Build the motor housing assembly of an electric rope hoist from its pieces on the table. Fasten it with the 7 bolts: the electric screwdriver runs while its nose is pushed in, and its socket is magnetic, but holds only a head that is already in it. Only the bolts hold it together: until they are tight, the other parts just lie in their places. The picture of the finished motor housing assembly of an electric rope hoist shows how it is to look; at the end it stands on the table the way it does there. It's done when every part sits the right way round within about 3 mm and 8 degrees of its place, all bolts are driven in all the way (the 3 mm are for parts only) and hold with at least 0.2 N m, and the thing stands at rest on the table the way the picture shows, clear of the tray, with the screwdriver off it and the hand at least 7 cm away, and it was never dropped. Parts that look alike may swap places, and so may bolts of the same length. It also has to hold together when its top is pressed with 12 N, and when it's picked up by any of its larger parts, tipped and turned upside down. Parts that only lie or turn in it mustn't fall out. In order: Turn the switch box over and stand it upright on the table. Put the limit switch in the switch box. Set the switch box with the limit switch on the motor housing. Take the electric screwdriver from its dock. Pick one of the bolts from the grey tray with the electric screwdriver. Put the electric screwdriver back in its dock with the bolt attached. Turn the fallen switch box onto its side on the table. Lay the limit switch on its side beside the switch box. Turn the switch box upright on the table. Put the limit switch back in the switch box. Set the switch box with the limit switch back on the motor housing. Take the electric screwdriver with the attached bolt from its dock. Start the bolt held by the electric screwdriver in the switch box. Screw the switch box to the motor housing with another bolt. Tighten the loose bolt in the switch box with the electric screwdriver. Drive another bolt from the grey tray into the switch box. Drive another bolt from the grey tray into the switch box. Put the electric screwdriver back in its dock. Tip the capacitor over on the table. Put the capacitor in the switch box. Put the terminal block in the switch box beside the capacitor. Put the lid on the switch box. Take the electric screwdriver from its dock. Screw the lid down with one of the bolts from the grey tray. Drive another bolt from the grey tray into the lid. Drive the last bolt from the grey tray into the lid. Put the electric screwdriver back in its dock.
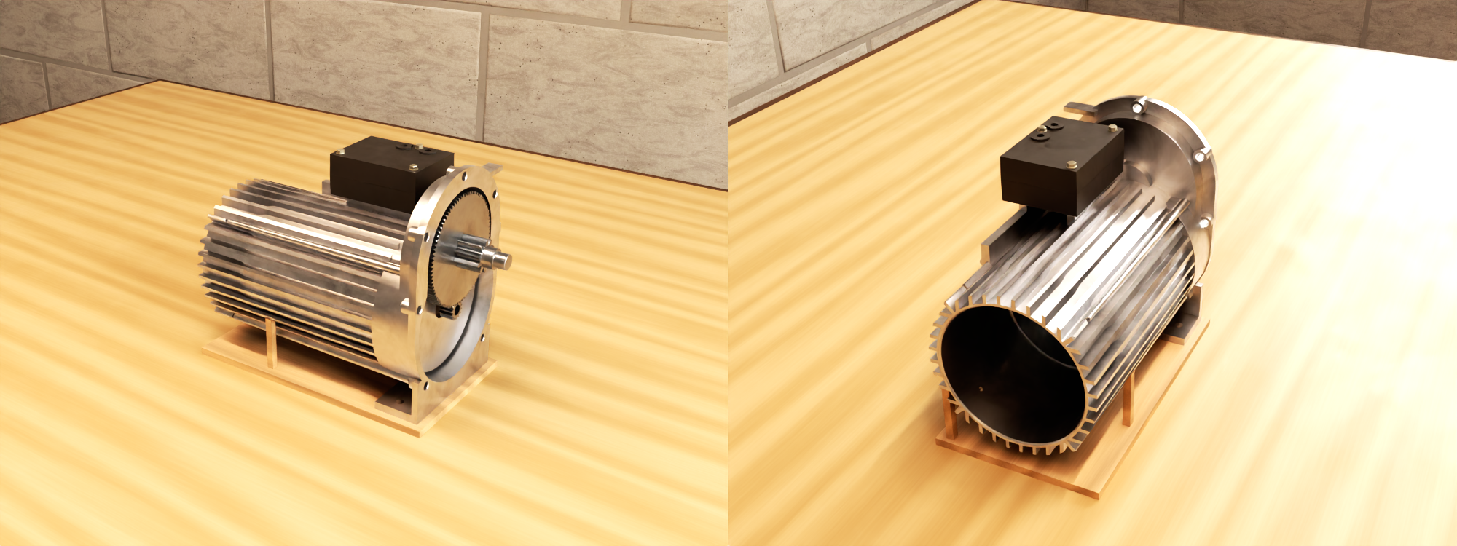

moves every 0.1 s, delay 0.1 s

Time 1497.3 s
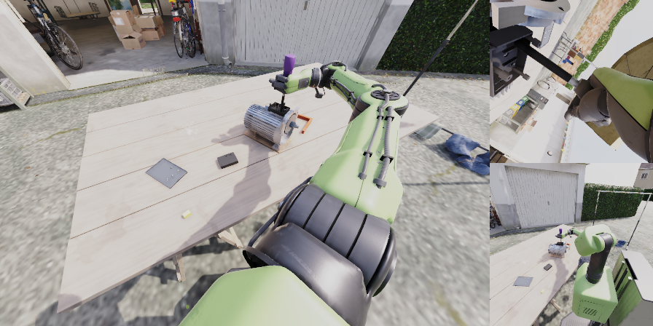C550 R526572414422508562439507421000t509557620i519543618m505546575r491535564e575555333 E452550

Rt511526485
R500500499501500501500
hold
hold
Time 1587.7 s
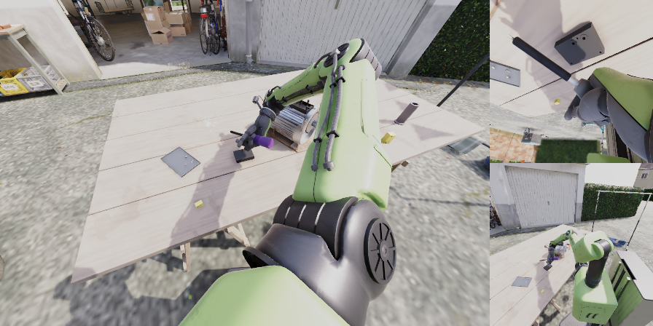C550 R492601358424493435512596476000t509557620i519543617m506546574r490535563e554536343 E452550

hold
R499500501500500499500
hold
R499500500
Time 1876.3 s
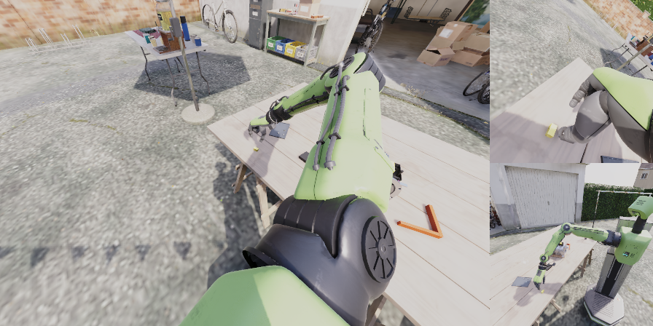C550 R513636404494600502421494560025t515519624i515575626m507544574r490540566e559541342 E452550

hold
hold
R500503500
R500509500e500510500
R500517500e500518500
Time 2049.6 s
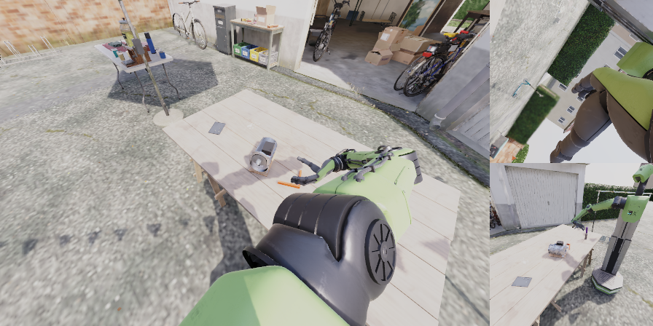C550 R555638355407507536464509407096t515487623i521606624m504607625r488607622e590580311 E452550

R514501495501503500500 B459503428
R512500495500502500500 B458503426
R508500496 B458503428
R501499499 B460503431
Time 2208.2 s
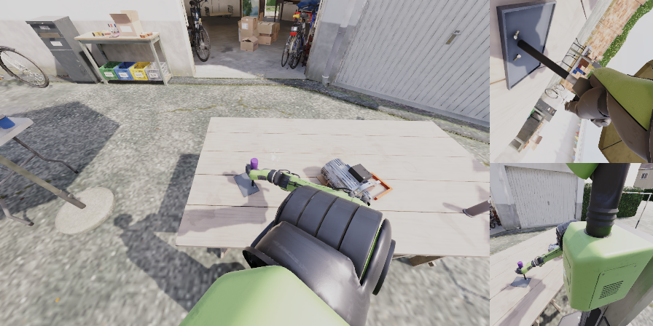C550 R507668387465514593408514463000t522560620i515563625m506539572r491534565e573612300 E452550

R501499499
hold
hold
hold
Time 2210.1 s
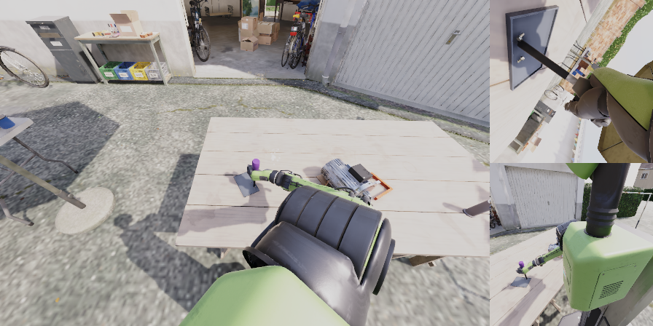C550 R509669387463514592409515462000t522560620i515563625m506539572r491534565e574612300 E452550

R504499498500499500500
R503499497499499500500
R502499496499499500500t494521486
R501499496500498500500
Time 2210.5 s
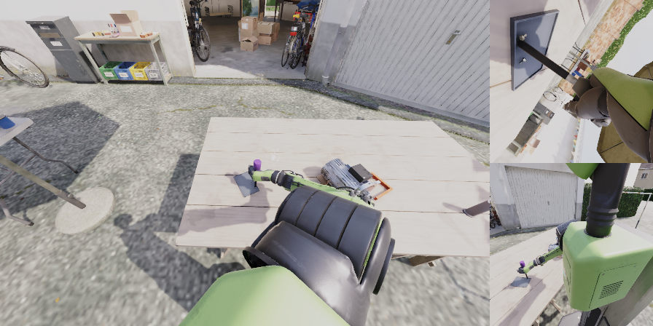C550 R510669386462514591410514460000t522560620i515563625m506539572r491534565e575611300 E452550

R502498496
R502499496499499500500
R501499496499499500500
R501499496
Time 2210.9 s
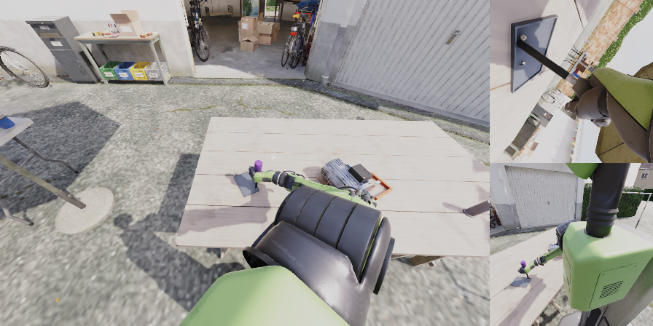C550 R511669384460514591410514458000t522561619i515563625m506539572r491534565e576610300 E452550

R500498496500499499500
R500498497
hold
R501499500
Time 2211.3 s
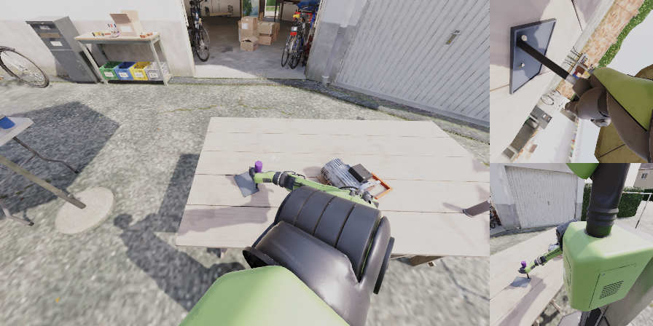C550 R511669383459514590411515457000t522561619i515563625m506539572r491534565e577610299 E452550

R501499501
R500497500499499500500
R498494498499498500500
R492494492499497500500
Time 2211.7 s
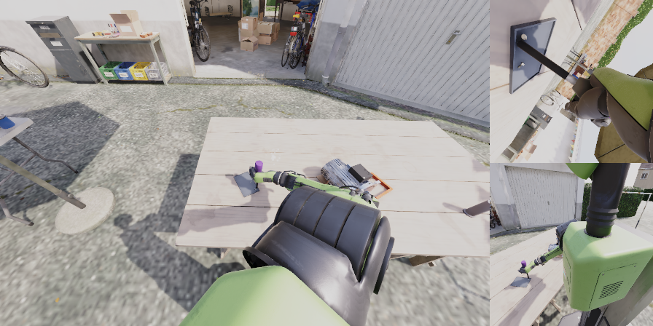C550 R511668383458514590411515456000t522561619i515563625m506539572r491534565e577609300 E452550

R487495487
R490497490500499500500
R496498495500499500500
hold
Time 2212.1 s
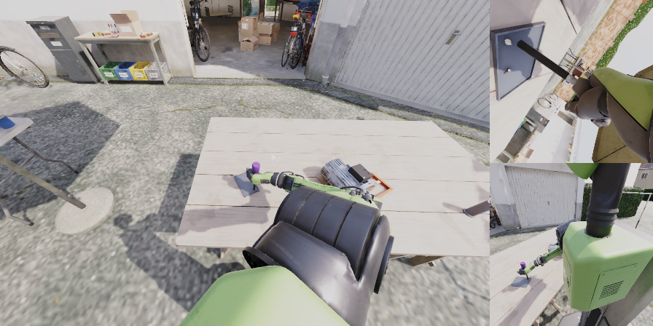C550 R507666380455513589413515454000t522561619i515563625m506539572r491534565e578609299 E452550

hold
Rt494521487
hold
hold
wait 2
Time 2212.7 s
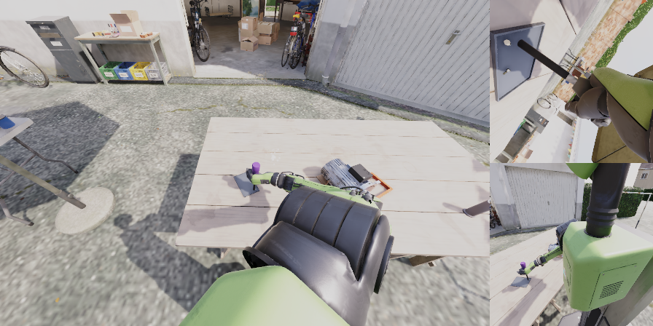C550 R507666379455514588413515453000t522560620i515563625m506539572r491534564e578608299 E452550

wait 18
Rt495522486
R502500498
R504500496499499500500
R504500496499498500500
R502499498
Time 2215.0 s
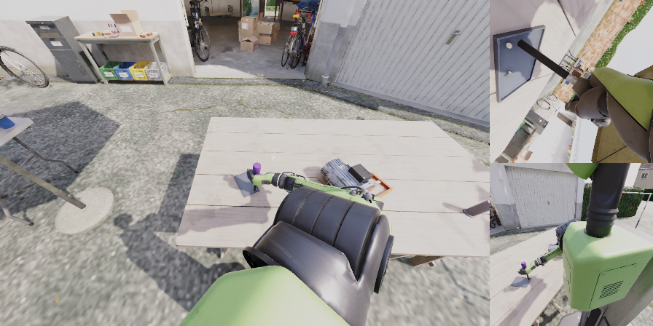C550 R508667378454514588413514452000t522560620i515563625m506539572r491534564e579608299 E452550

hold
hold
hold
Rt494522486
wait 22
R501500502
R504500507499502499500
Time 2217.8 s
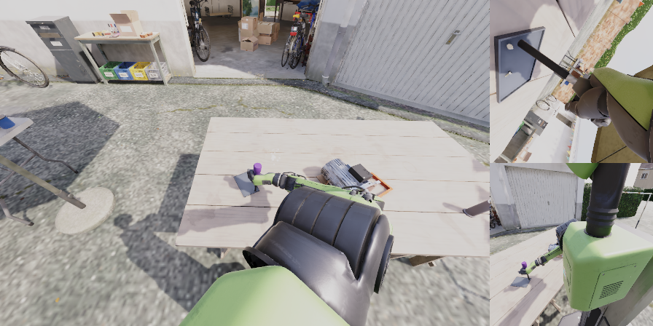C550 R508667378453514587414514452000t522560620i515563625m506539572r491534564e579608299 E452550

R505500509
R503500505500501500500
R501501501500501500500
hold
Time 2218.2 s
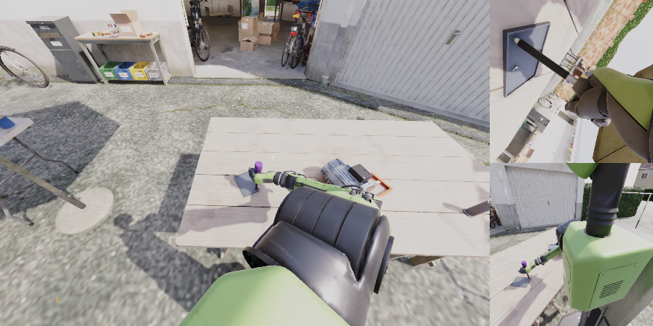C550 R510667381456514589412514454000t522560620i515563625m506539572r491534564e578608299 E452550

R500500499
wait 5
R499499500
hold
hold
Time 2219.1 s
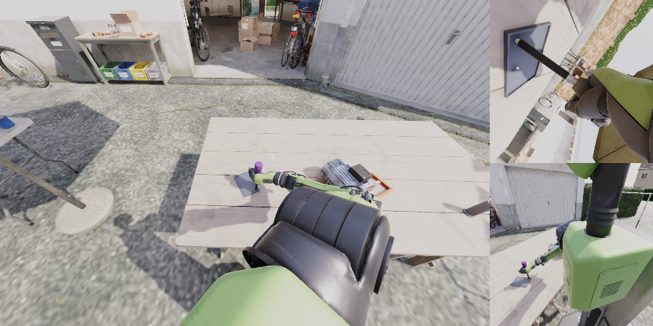C550 R510668381456514589412515454000t522560620i515563625m506539572r491534564e578608299 E452550

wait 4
R500500499
R500501499
R501502500
R501502500499501500500
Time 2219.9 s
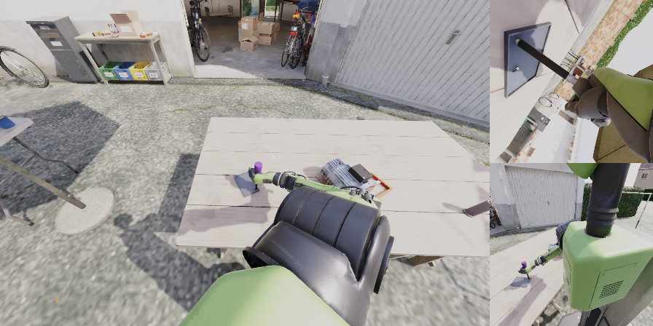C550 R510668381456514589412515455000t522560620i515563625m506539572r491534564e578609299 E452550

hold
hold
R500500500500500499500
hold
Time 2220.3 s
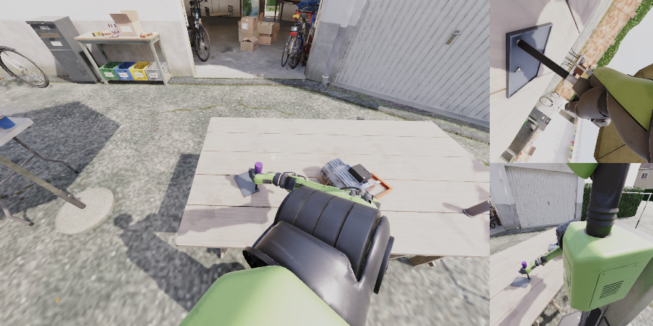C550 R510669381457514589412514455000t522560620i515563625m506539572r491534564e578609299 E452550

hold
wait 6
R498499502500501500500
R494499505500502500500
R491500507500504500500
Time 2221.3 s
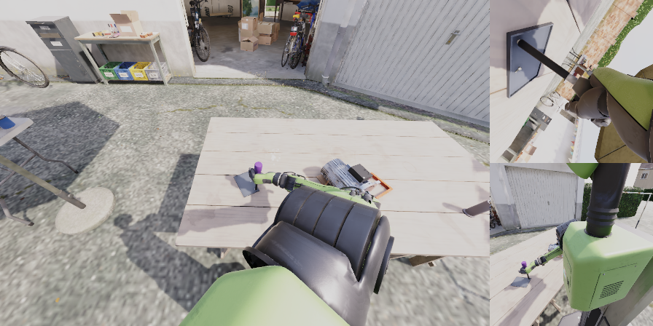C550 R510669382458514590411515456000t522560620i515563625m506539572r491534564e577609299 E452550

R489500508500504500500
R489499508500504500500
R489499508500504500500
R489499508500505500500
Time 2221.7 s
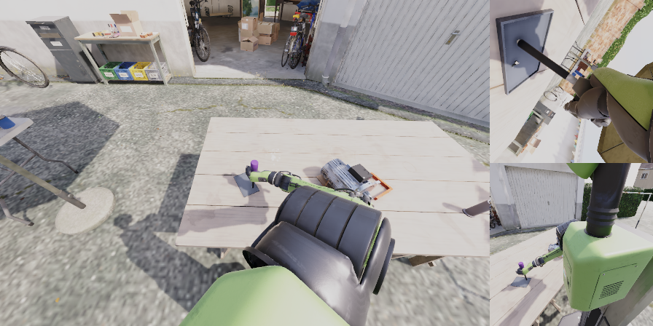C550 R506668385463514592409515462000t522560620i515563625m506539572r491534564e574612299 E452550

R489499509500505500500
R489499508500505500500
R489499508499504500500
R489499508499504500500
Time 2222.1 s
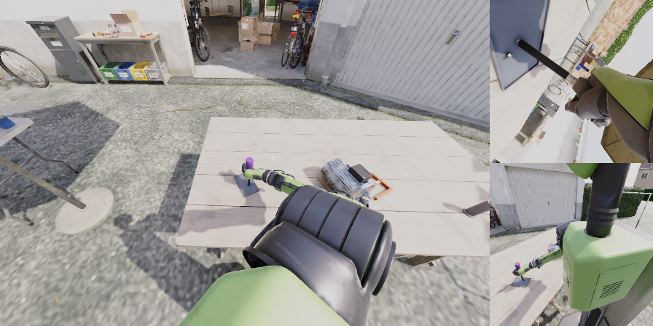C550 R502668389470514594406515468000t522560620i515563625m506539572r491534564e570615299 E452550

R489499508500504500500
R489498508500504500500
R489499507499504500500
R489499507499504500500
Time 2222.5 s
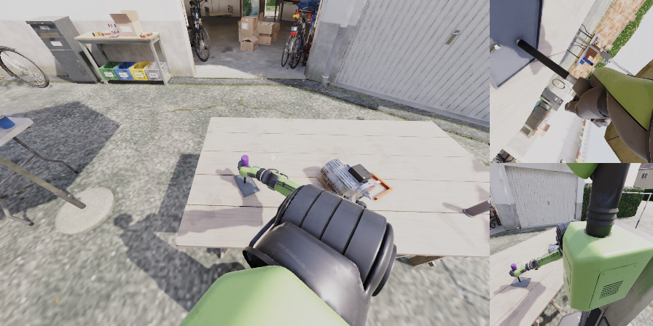C550 R497668393477513596404515475000t522560620i515563625m506539572r491534564e565619300 E452550

R489499507500504500500
R490499507500503500500
R490499508499503500500
R489499508499503500500
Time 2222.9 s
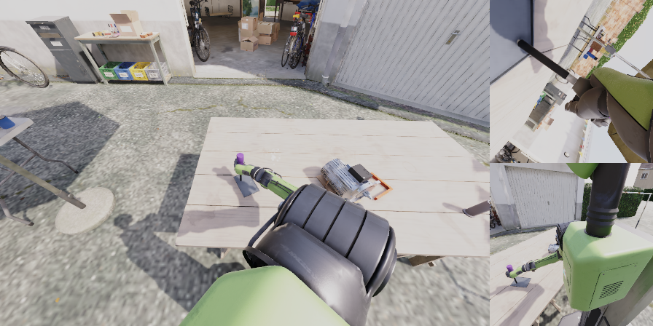C550 R493668397482513598403515480000t522560620i515563625m506539572r491534564e559622301 E452550

R489499508499503500500
R490499506499503500500
R492499500
R494499497
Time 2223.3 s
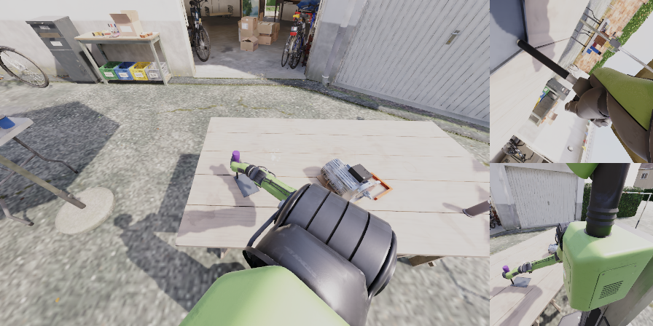C550 R488668400487513598402514485000t522560620i515563625m506539572r491534564e553624302 E452550

R497499496
R498499497
hold
R500498499
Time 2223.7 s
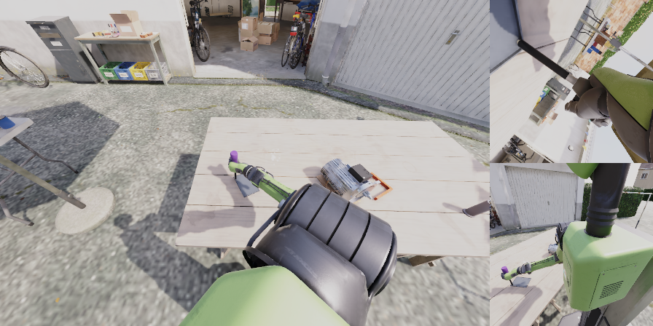C550 R486668400488513598402515486000t522560620i515563625m506539572r491534564e551625301 E452550

R500498499
R500498499
R500497499
R500495499500499500500
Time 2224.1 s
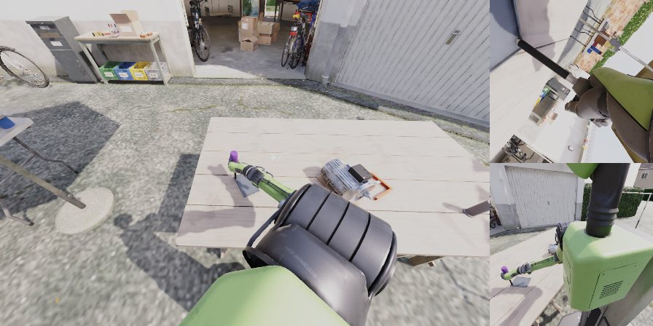C550 R486668400488513598402515486000t522560620i515563625m506539572r491534564e552625301 E452550

R500495498
R503497502499500500500
R509499509499501500500
R510499511500501500500
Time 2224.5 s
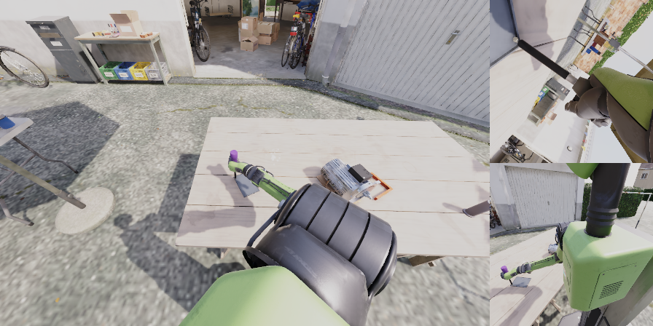C550 R486667400487513598402514485000t522560620i515563625m506539572r491534564e552624302 E452550

R506499506
hold
R499499499499500500500
hold
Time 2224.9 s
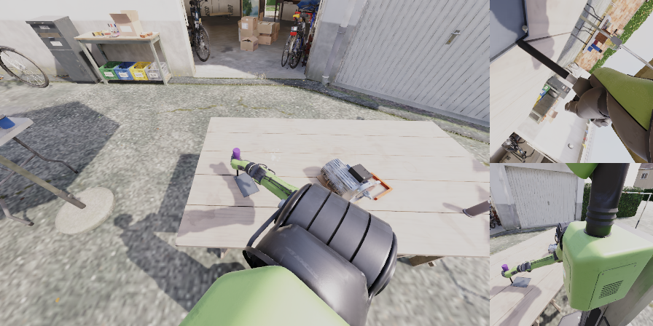C550 R489667403488513599402514487000t522560620i515563625m506539572r491534564e552623303 E452550

R500499499
hold
hold
hold
hold
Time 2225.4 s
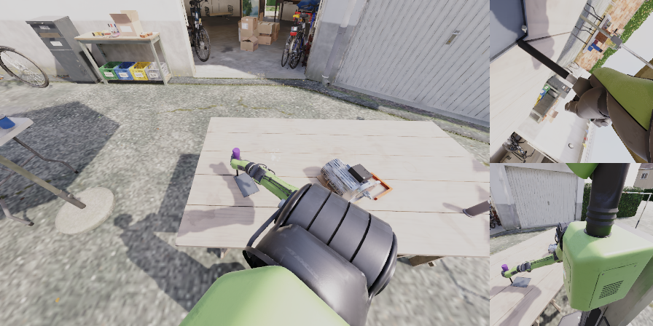C550 R489667404489513599402514487000t522560620i515563625m506539572r491534564e552623303 E452550

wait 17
Rt495522485
hold
R500494498
R500488498499499500500
R500489499t494521486
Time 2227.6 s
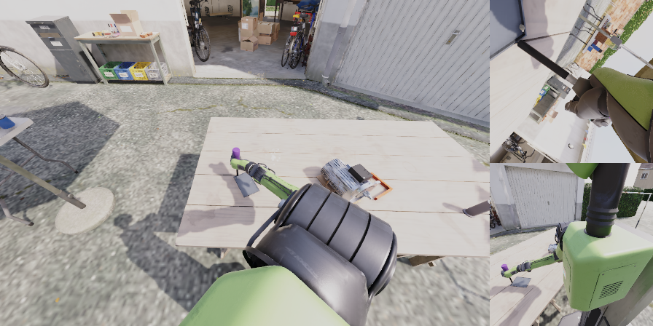C550 R489665403488513598402514486000t522561619i515563625m506539572r491534564e553623303 E452550

R501495499
hold
hold
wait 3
R503497499501499498500
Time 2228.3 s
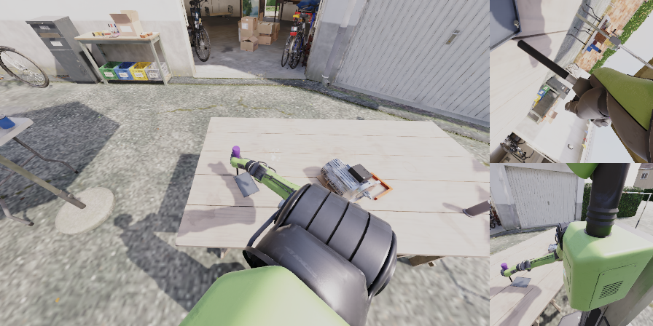C550 R489664403488513598402514486000t522561619i515563625m506539572r491534564e554622304 E452550

R508493500504497496500
R514489501507495494500
R519485503510493492500
R520483503511492490500
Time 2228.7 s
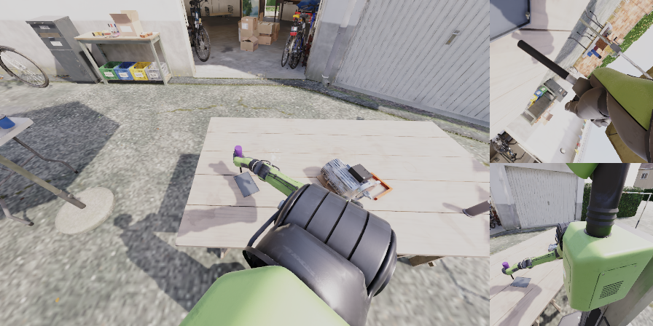C550 R493660404483506598404523482000t522561619i515563625m506539572r491534564e558620305 E452550

R519481502511491490500
R516481501511491490500
R513481501511491491500
R511481500511490491500
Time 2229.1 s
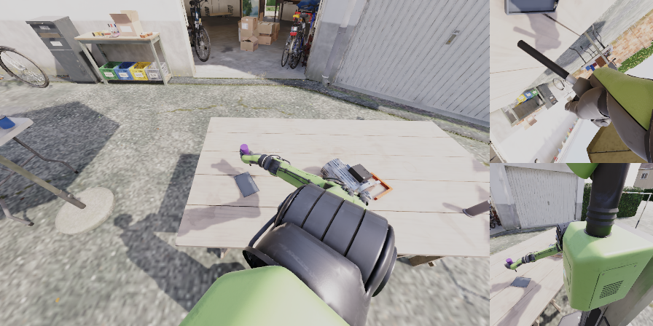C550 R501652405470492595412541476000t522561619i515563625m506539572r491534564e567612308 E452550

R510481499511490491500
R509482498511490491500
R508482497511490491500
R506482495511490492500
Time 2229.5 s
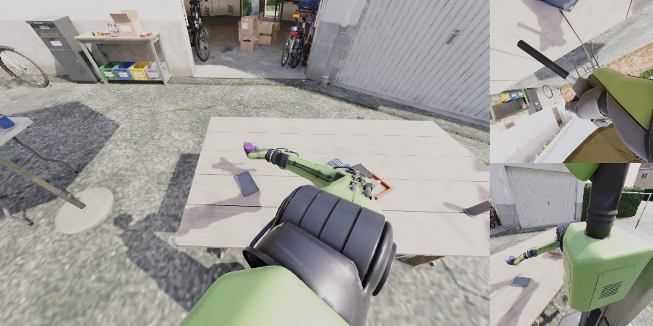C550 R504643405454481587423557471000t522561619i515563625m506539572r491534564e574603312 E452550

R505482494510489492500
R504483492510488492500
R501484492510488492500
R500484492509488492500
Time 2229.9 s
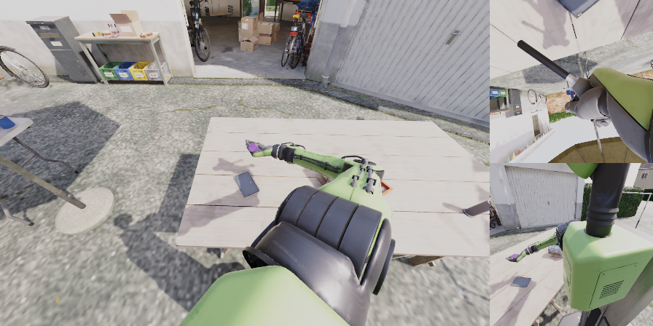C550 R506636402437474573436570470000t522561619i515563625m506539572r491534564e579594315 E452550

R500484491509487493500
R499485489509487493500
R498486489508487493500
R497486488508486493500
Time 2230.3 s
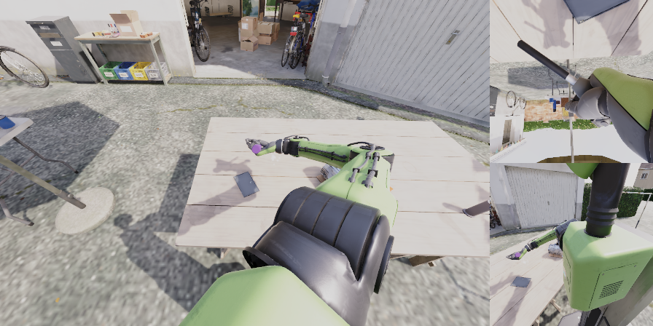C550 R505629397421473556450581470000t522561619i515563625m506539572r491534564e581584319 E452550

R496487487508486494500
R496488485508485494500
R496489484507485494500
R496489484507485495500
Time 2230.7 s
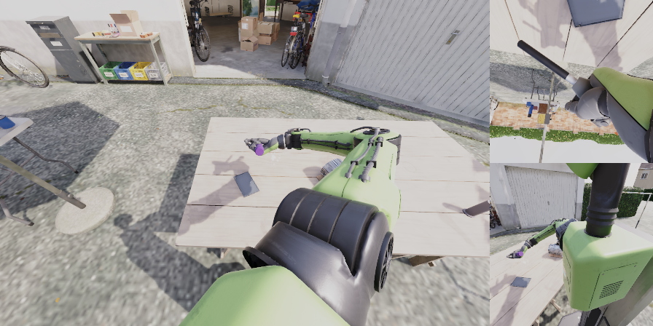C550 R503624390409475534465589471000t522561619i515563625m506539572r491534564e582575323 E452550

R495489483507484495500
R495490482506484495500
R495491482505484495500
R495492481505484496500
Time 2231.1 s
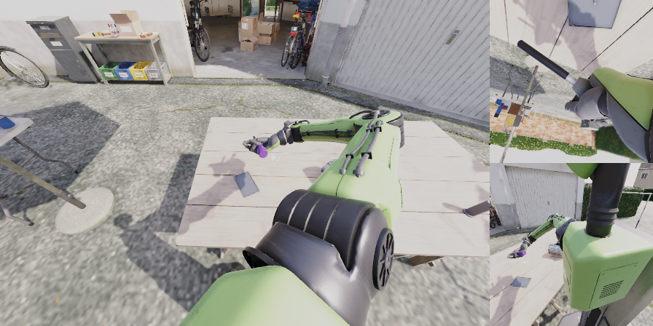C550 R500620382403479509477594473000t522561619i515563625m506539572r491534564e580565328 E452550

R495492480505483496500
R495492480504483497500
R495493479503483497500t494521487
R495493478503482497500
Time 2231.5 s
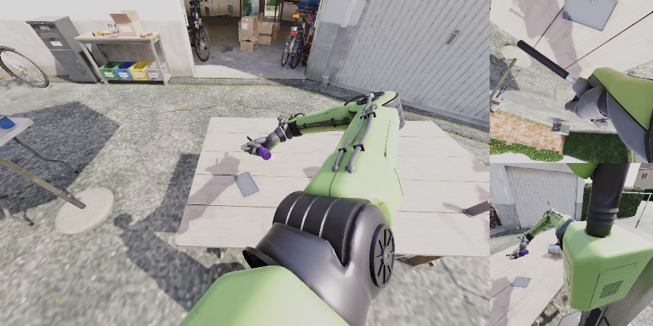C550 R498617372403484483488596476000t522561619i515563625m506539572r491534564e575556332 E452550

R496493479502482498500t494521486
R496493479501482498500
R497494478501482498500
R497495480501485499500
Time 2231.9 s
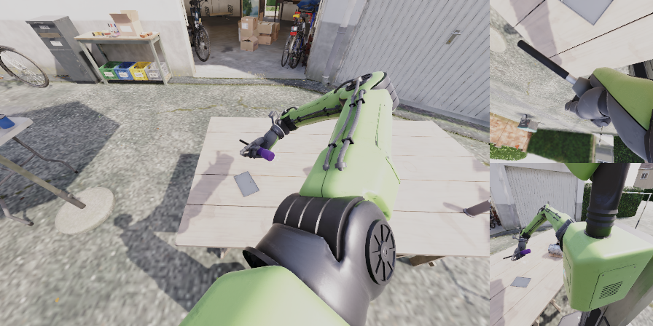C550 R496614361411487457497597476000t522561619i515563624m506539572r491534564e568549337 E452550

R498497484500488499500
R499498490500492499500
hold
hold
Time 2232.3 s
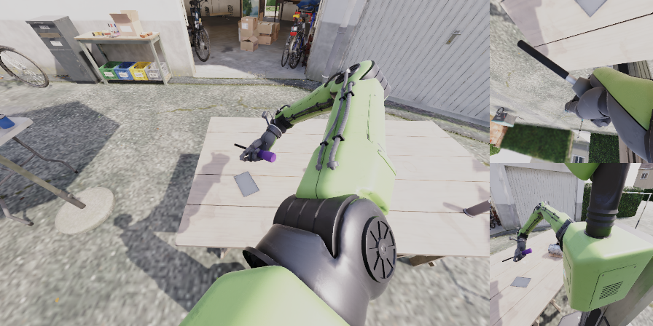C550 R496613355418487444501597476000t522561619i515563624m506539572r491534564e563544340 E452550

R500500500
R500499500501500499500
R499500500
R499506500e499505501
R499514500500500499500e499515500
